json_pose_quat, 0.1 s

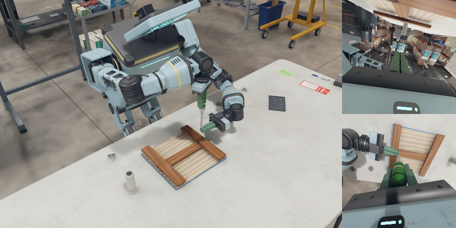R 479 23 296, 0 0 -100, 39 -92 0, 31. L 482 34 134, -12 -99 -9, 99 -12 0, 2. Base. Camera 1340 -779 1122, -65 47 -60, 61 79 -4
{"right": {"position": [0.479, 0.023, 0.296], "rotation": [0.001, -0.980, -0.200, 0.001], "gripper": 0.031}, "left": {"position": [0.482, 0.034, 0.134], "rotation": [0.447, 0.552, 0.488, -0.507], "gripper": 0.002}, "base": [0.000, 0.000, 0.000]}

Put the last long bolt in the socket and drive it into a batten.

{"right": {"rotation": [0.001, -0.980, -0.199, 0.001], "gripper": 0.000}, "left": {"position": [0.482, 0.033, 0.134], "gripper": 0.000}}
